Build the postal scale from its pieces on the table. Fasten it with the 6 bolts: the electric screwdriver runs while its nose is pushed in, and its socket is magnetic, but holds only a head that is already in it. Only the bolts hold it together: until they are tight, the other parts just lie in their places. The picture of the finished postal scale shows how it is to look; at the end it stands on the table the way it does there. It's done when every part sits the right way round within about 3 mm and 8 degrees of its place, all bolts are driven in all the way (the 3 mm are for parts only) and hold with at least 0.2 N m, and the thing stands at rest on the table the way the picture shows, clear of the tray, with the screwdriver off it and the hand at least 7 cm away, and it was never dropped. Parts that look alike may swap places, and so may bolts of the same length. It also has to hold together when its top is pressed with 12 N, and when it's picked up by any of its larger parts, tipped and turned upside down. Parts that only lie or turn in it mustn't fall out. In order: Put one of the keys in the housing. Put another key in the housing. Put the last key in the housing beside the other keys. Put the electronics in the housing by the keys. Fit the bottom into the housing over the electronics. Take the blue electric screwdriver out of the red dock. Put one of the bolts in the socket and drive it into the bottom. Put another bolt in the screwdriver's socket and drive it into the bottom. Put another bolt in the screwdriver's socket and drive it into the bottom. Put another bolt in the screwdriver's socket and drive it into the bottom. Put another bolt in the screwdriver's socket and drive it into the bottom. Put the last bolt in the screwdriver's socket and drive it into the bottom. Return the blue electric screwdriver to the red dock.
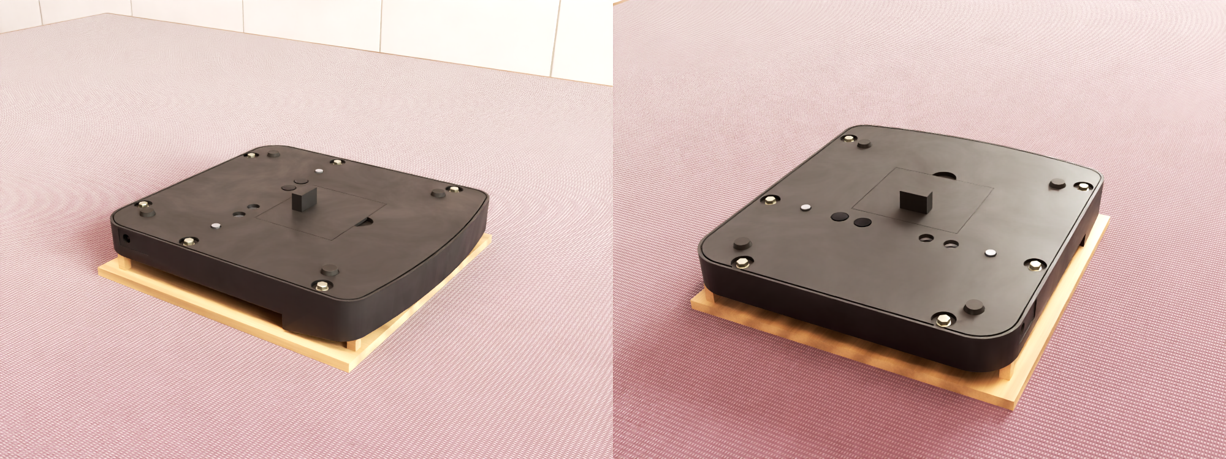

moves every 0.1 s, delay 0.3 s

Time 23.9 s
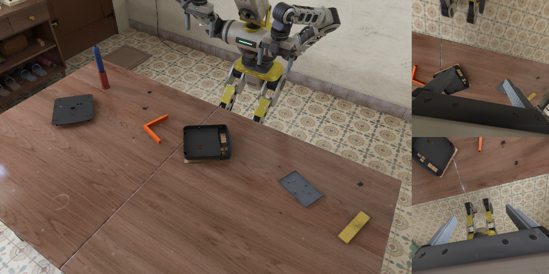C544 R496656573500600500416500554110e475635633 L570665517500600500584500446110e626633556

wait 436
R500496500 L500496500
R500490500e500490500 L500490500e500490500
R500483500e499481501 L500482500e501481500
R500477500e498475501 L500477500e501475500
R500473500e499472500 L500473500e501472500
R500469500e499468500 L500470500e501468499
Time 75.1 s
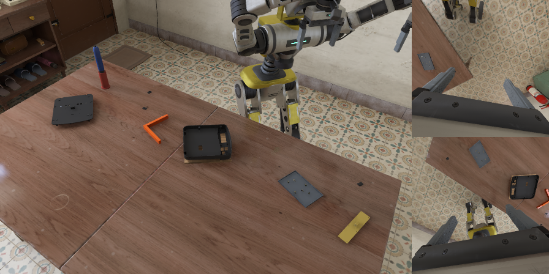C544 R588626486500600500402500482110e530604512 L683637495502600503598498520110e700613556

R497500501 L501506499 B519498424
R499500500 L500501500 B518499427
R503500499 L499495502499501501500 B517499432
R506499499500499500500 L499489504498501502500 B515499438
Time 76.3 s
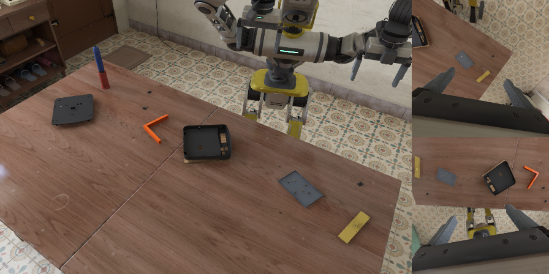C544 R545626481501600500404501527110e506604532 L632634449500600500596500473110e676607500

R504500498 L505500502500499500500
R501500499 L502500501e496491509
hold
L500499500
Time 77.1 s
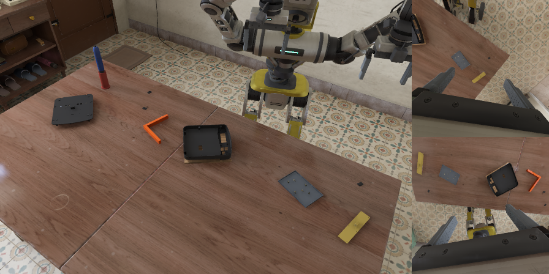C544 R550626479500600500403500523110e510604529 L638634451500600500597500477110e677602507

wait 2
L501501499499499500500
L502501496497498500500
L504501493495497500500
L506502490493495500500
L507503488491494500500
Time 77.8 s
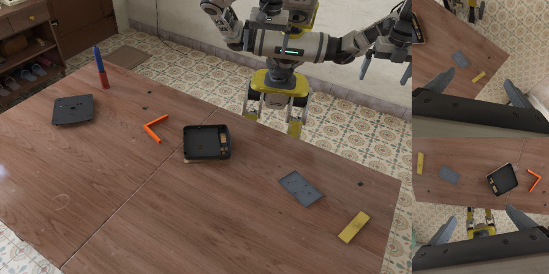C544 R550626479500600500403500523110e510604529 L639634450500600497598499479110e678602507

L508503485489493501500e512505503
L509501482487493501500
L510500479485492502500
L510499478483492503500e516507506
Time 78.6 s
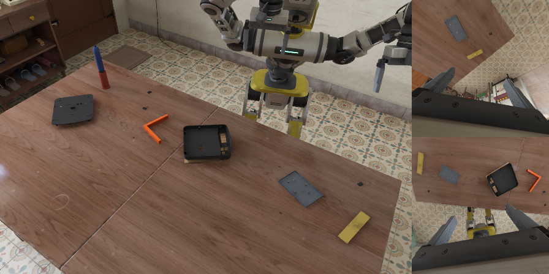C544 R550626479500600500403500523110e510604529 L646635435500592460600500500110e688606512

L506479478473497509500
L505474480472499510500
L504469483471502510500
L505464488470504510500
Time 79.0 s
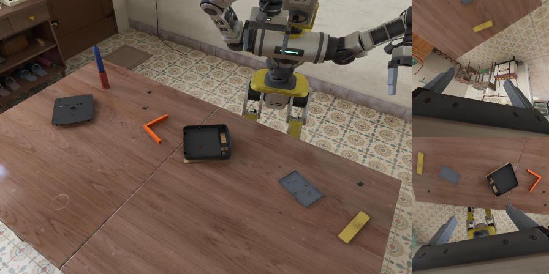C544 R550626479500600500403500523110e510604529 L649628425495570429599513506110e696611517

L508460493469506509500e523524513
L512457498468508506500e522525515
L518457502468509502500e522528515
L524461506468508498500e520531514
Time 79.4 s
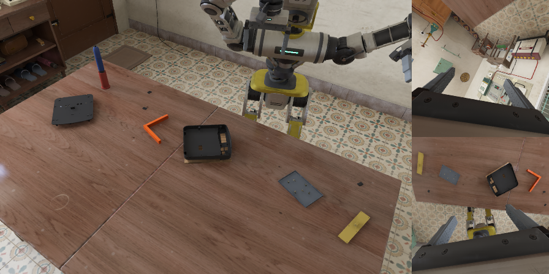C544 R550626479500600500403500523110e510604529 L652613419483531407596527491110e706620522

L526468508469507494500e518533512
L524476510470506491500e515534508
L518485510472506488500
L509496510474506484500
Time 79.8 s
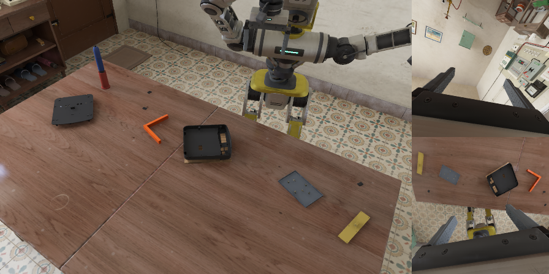C544 R550626479500600500403500523110e510604529 L661596422470486406594515468110e715633528

L500507509475506481500
L490517508476506479500e503532491
L481526505477506476500
L473537501479505473500
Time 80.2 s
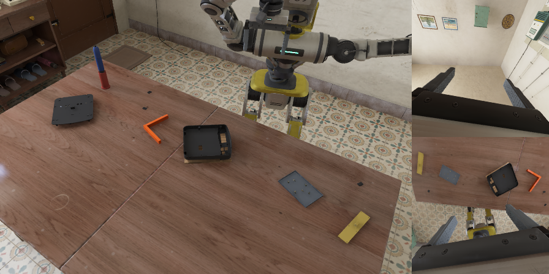C544 R550626479500600500403500523110e510604529 L665594426452457423588473460110e719647528

L468544500480505471500e496523483
Re499499500 L462551500481506470500e494521481
L458558499481508469500e493516480
L451567503478511464500
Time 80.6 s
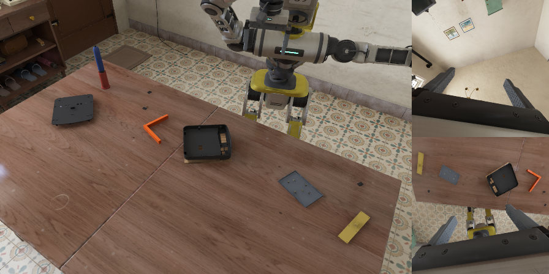C544 R550625479500600500403500523110e510603529 L655608427432459440568434468110e718659522

L450571506479513464500e489509477
Re502503500 L456571508481514466500e490505479
L461569512481516467500
L466572514482518466500e488502478
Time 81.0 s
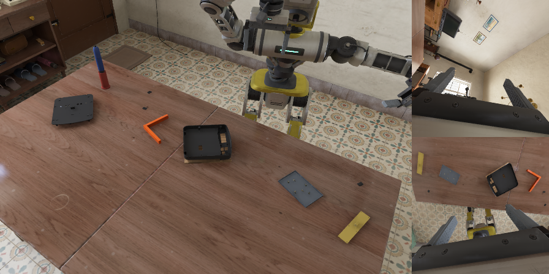C544 R550625479500600500403500523110e509603529 L633639429408487464518402489110e714666513

L473572515483520467500e487496479
L483569515484521468500
L491567515485521468500e487495481
L500563513487522469500e487490482
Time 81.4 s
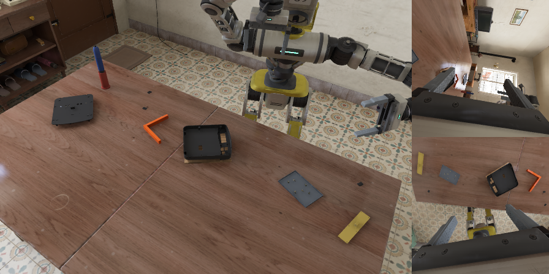C544 R550625479500600500403500523110e510604529 L621666434404523486475404514110e709666503

L509555511488522470500
L516550508489521470500e487489485
Re502504499 L522544506490520471500
L527536503492519473500e489486488
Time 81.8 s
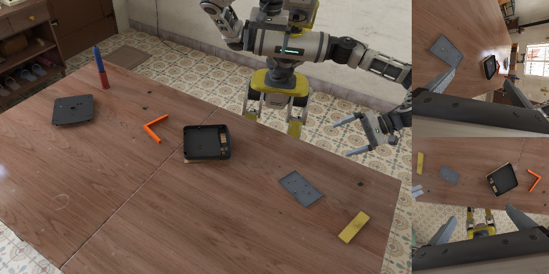C544 R550625479500600500403500523110e510603529 L620693440423564507446430546110e703664495

Re504505500 L531530500494518473500
L533520497494517475500e489483490
Re504504500 L534517497496515476500
L533508495497513478500e490483493
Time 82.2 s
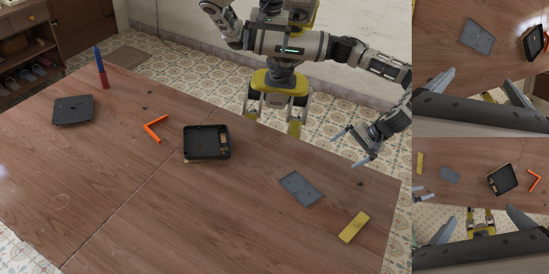C544 R550625479500600500403500523110e509603529 L632710441460590514440462571110e699659490

L532507495498511480500
L529500493498509482500e493486495
Re499498500 L526500495499508484500
L522498496499507486500e494491497
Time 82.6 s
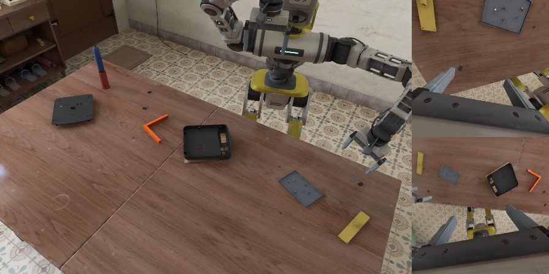C544 R550626479500600500403500523110e510605529 L646715439495599514448485584110e695653487

L518497496499505489500
L513495496499504491500
L510498498500502494500
L506499499500501497500
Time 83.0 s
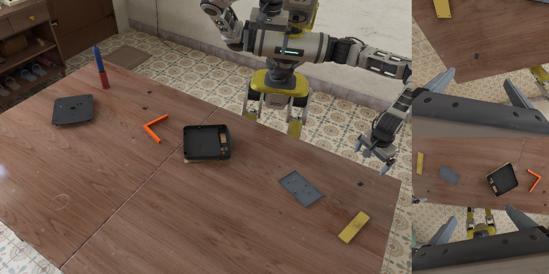C544 R550626479500600500403500523110e510604529 L656714437517598512455497589110e692650486

hold
L500500500500500499500
L500500500
hold
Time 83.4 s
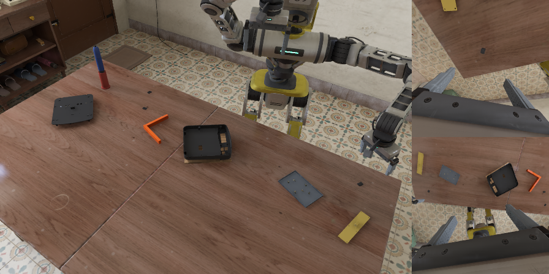C544 R550626479500600500403500523110e510604529 L659713436523597511457500590110e692649485

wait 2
L500502500500500500487
L500508500
L501517500500500500462
L501529500
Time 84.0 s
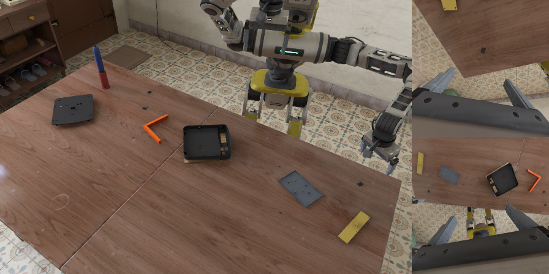C544 R550626479500600500403500523110e510604529 L659713436524596511457500590104e692649485

L500537500500500500469
L500541499e495512495
Re500499500 L500539499500500501488
L500530499
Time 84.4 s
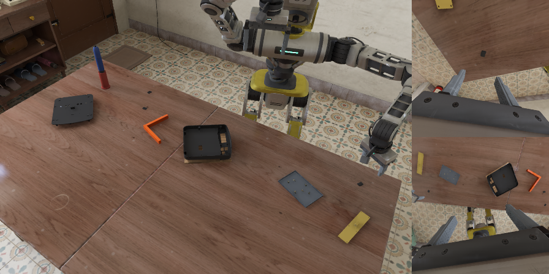C544 R550626479500600500403500523110e510604529 L659725436524596512457500590037e691654484

L500519500
L500507500
L500502500
hold
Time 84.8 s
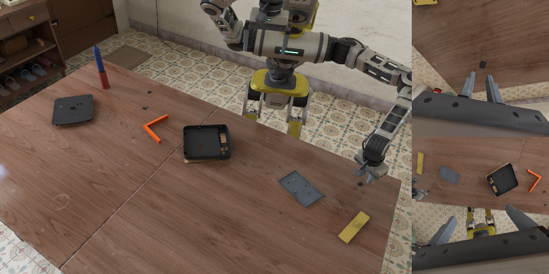C544 R550626479500600500403500523110e510604529 L660738436523597512457499590025e689659482

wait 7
L500501500
L500506501
L499511501500501500500
L499512501
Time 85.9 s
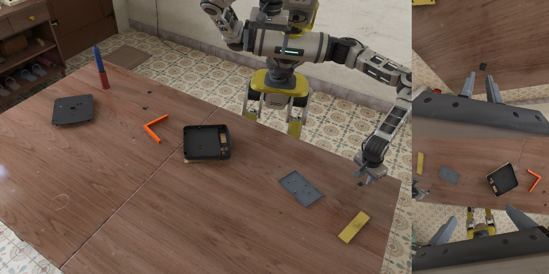C544 R550626479500600500403500523110e510604529 L660739436523597512457499590025e689659482

L500511502
L501509501e497500498
Re500500500 L501507500
hold
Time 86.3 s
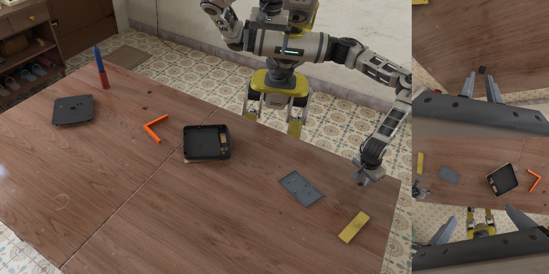C544 R550626479500600500403500523110e510604529 L659743437523597512457499590025e688661482

L500502500500500500497
L500501500500500500508
L500501500500500500497
hold
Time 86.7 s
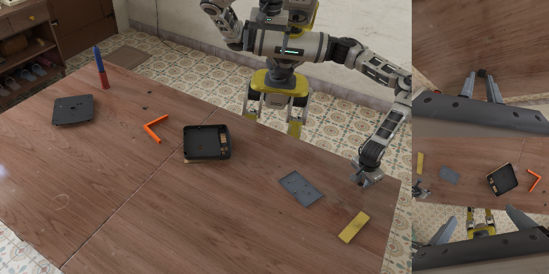C544 R550626479500600500403500523110e510604529 L659745437523597511457500591024e688662481

L500501500500500500497
hold
L500501500500500500497
hold
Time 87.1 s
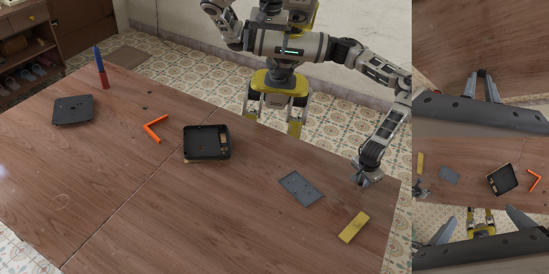C544 R550626479500600500403500523110e510604529 L659745437523597511457500590017e688662481

hold
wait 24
R500501499500501499497 L500499500
R501505498501505497500e497499503 L500492500
R502510497502511493492e494499506 L498484500500500501500
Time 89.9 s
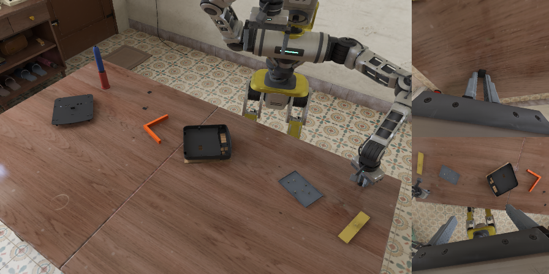C544 R550626479500600500403500523110e510604529 L659745437523597511457500590015e688662481

R504517495503518487500 L488477499499502505500
R505524492505524483492 L475474498498505511497
R505527489508528481500 L464474498497507516496
R505526489510529481492e478517500 L457476497496509520508
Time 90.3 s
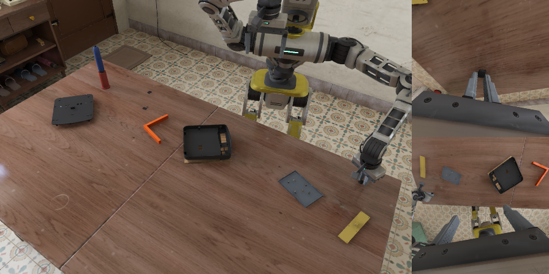C544 R551631477515599502410512543091e507605530 L656738436518598510460499591015e689659482

R504525490512528481500 L454477496495509521500e504495503
R503524491515527481492 L453477496494509521500
R503525492517526481500 L454477497492509521500
R504526492518525482492 L455478499491509521500
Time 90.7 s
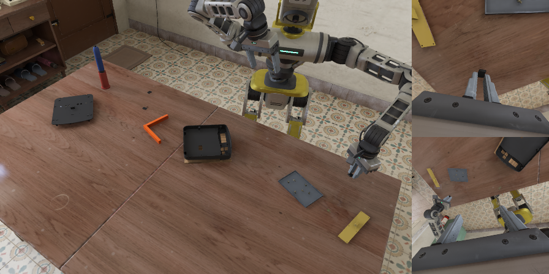C544 R553641473540591505438523575083e497612530 L640728435494600503471495596015e692657484

R505525491520523482500 L455476501491508520500
R504525490522521482492 L456475504491508520500
R504525489524520482500e490524495 L457474506490508520500
R504524489526519482492 L459473510489508520500e506502505
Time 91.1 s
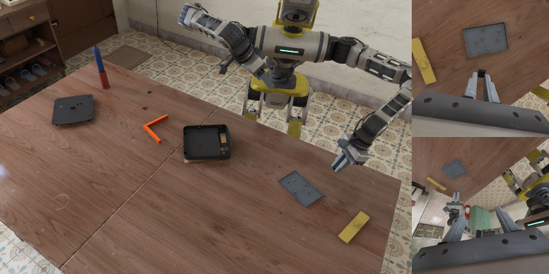C544 R555652469566574508476510597067e488622529 L619718435464593494485501599015e693657485

R503523489527517483500 L461472514489508520500
R503523490527514483492 L462470518488507520500
R503524491529512483500 L464471523488506519500
R503524491530510483492 L465471526488506519500
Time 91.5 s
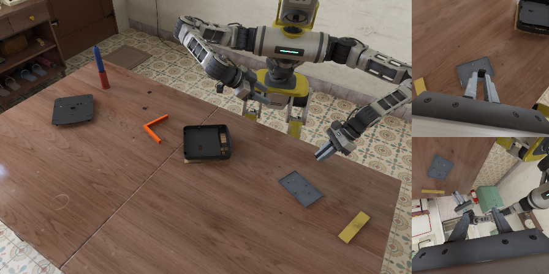C544 R557664464588546511505469595043e484633526 L599704440434573485496516599015e695659487

R502523491530508483500e503529487 L466473527487505519500
R502521491530506484495 L468473526486504519500
R505517493525504487500 L470476526487504517500
R508512495519502489500 L472479525488503515500
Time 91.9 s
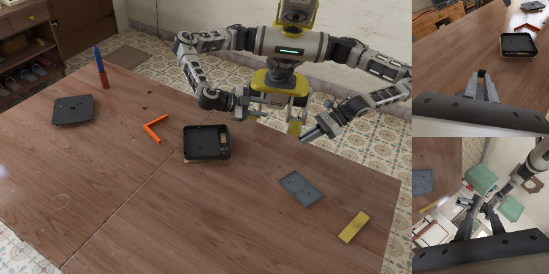C544 R558674460597520513504433574035e484647521 L585693449417552479497532595015e697661489

R512506498512501493500 L478483520490502512500
R515503500 L485487512493501509500
R512501501501500500500 L493493505496500505500
L498498501499500502500
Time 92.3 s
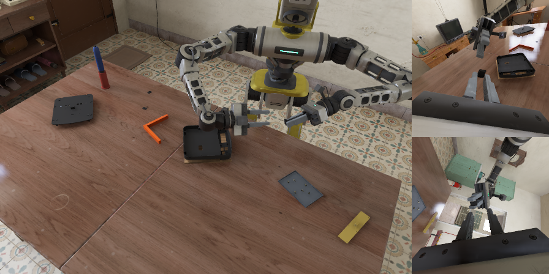C544 R561679458599500512494414550030e486656517 L574684459407528476492548588015e695667488

L499499500
hold
hold
hold
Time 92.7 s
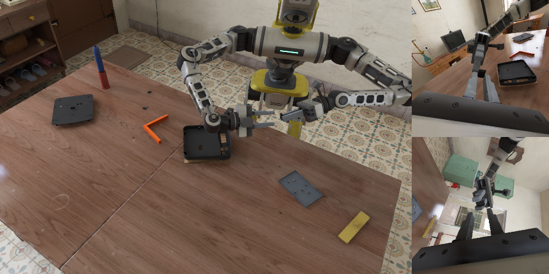C544 R564679458599500512494413549030e487656516 L572682461406522476490550586015e694671487

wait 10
R503499501500498500500
R509498502500495502500
R514498503500494503500
R514499503499495502500e510493492
R512499503499497501500
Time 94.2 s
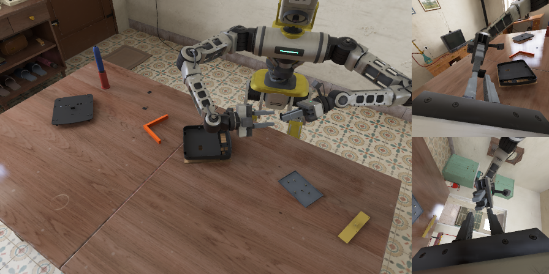C544 R565679459599500514493413549030e488655515 L572682461406523476490550586015e694671487

R510500502500499501500
R507500502
R503500501
hold
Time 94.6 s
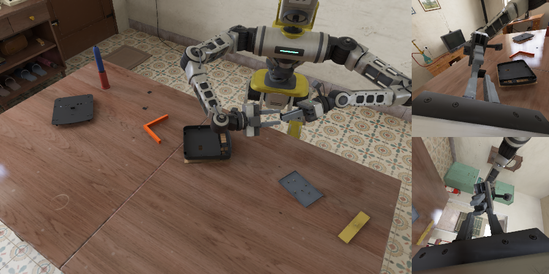C544 R571678460598504520493414550030e491653512 L572682461406523476490550586015e694671487

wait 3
R500500500500500500497
R500500500500500500508
R500500500500500500497
hold
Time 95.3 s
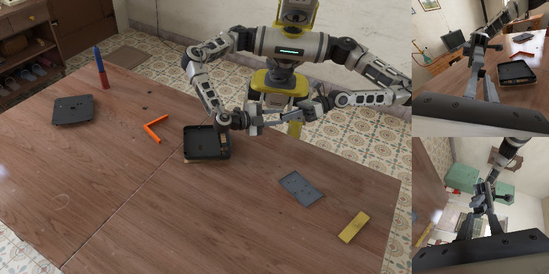C544 R572679460598504520493413550029e491653512 L572682461406523476490550586015e694671487

R500500500500500500497
hold
R501499500500499500497
hold
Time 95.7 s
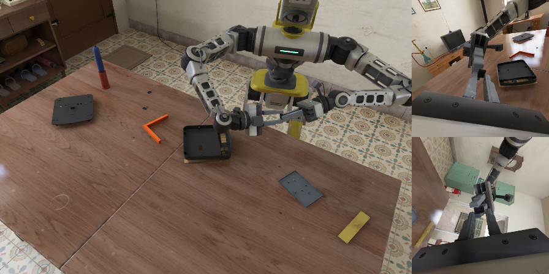C544 R572679460598504520494413550021e491653512 L572682461406523476490550586015e694671487

hold
R500500501 L500501500
hold
hold
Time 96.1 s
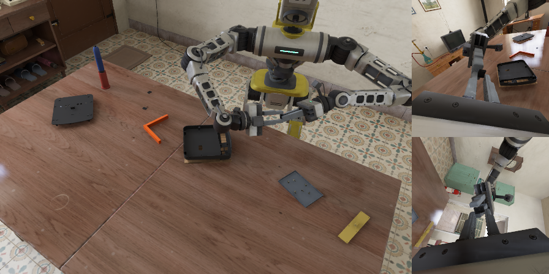C544 R572679460598504521493413550021e492653512 L572682461406522476490550586015e695671487

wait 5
L500500499500500500514
L500500499500500500508
L499500500
L499500501
L504499502
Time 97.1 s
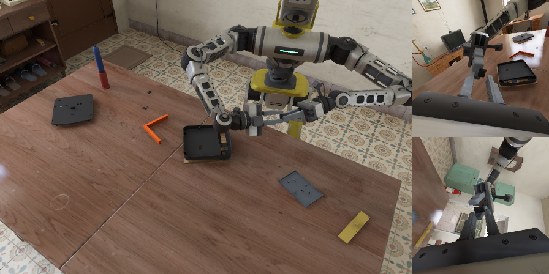C544 R572679460598504521493413550021e491653512 L572682461406522476490550586023e695671488

L512497503
L518495504
L518495505
R500496500 L513497504
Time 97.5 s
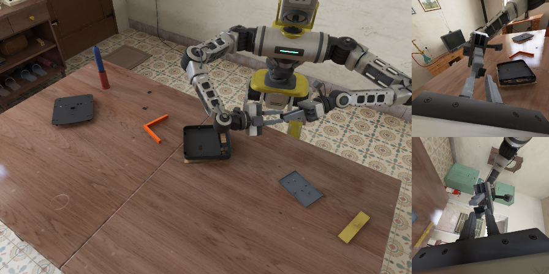C544 R572679460598504521493413550021e491653512 L574682461406523476490550586023e697670489

R500488500
R497486509498500502500 L501500500
R492492524494500506500
R486499536491500510500
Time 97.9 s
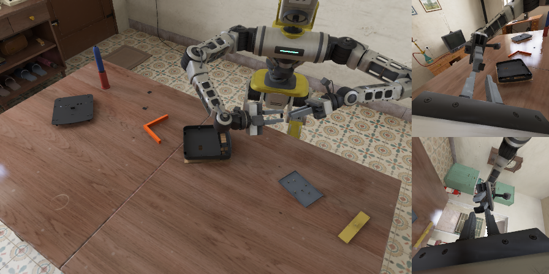C544 R572676460598504521493413549021e491652512 L580680463406522476490550586023e702666493

R481503543489499512500e473477539
R479506547488498513500
R479508548488498514500
R479508548489497514500
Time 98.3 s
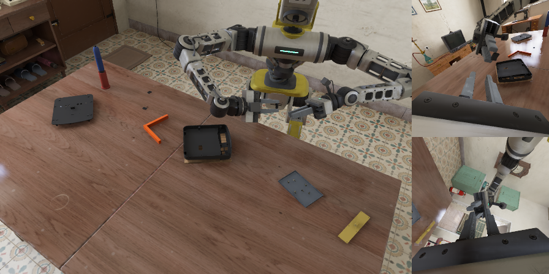C544 R566675474596519519504420560021e481644525 L580680463406522476490550586023e702666493

R479508547489496513500e480500547
R479509544489495514500
R480511541490495514500e486512541
R481513534490495514500
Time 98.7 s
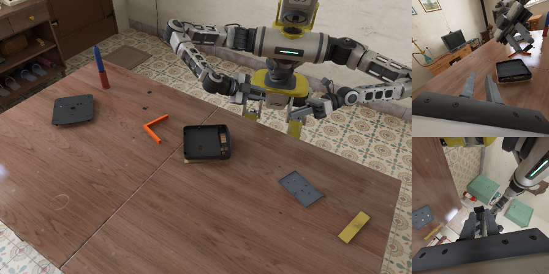C544 R557678495590541517516434573021e471640546 L580680463406522476490550586023e702666493

R482516523490494514500
R483520512491494515500
R483523503491494515500
R483527494491494514500e500503495
